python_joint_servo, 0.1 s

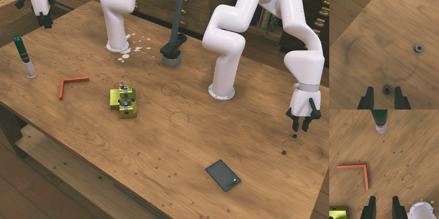R joints 20 -29 -25 131 -13 76 49, 399 -400 289, -1 0 -100, -75 -66 1, 23. L joints -8 -55 -96 153 -72 31 -9, 123 706 67, 35 24 -90, 57 -82 0, 30. Camera 1063 694 947, -57 -39 -72, -57 82 1
right.servo_j([0.344, -0.505, -0.444, 2.290, -0.220, 1.322, 0.851])
right.gripper.move(0.023)
left.servo_j([-0.137, -0.959, -1.673, 2.671, -1.265, 0.550, -0.153])
left.gripper.move(0.030)

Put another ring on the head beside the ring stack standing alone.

left.servo_j([-0.128, -0.957, -1.681, 2.670, -1.272, 0.544, -0.146])
left.gripper.move(0.029)
